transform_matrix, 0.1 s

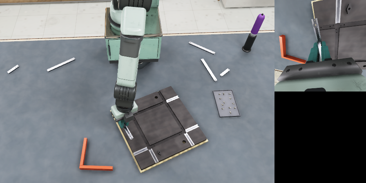R 444 -59 74, 3 -7 -100, -43 90 -8, 13. Camera 1001 -31 1071, -58 3 -81, 5 100 0
matrix: -0.902 -0.430 0.031 0.444 -0.432 0.899 -0.072 -0.059 0.003 -0.078 -0.997 0.074; gripper: 0.013

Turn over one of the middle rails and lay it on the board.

matrix: -0.914 -0.405 0.039 0.454 -0.407 0.910 -0.082 -0.015 -0.002 -0.090 -0.996 0.068; gripper: 0.000
